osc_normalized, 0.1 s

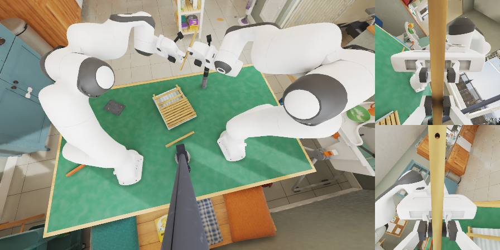R 508 -160 387, 65 76 -1, 37 -33 -87, 31. L 504 -120 371, -64 -77 1, -38 32 87, 14. Camera -105 -11 887, 35 -7 -93, -21 -98 0

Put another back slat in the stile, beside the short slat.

[-0.043, -0.063, -0.001, -0.014, 0.002, 0.013, 0.24, 0.001, 0.001, 0.000, 0.000, 0.000, 0.000, 0.99]
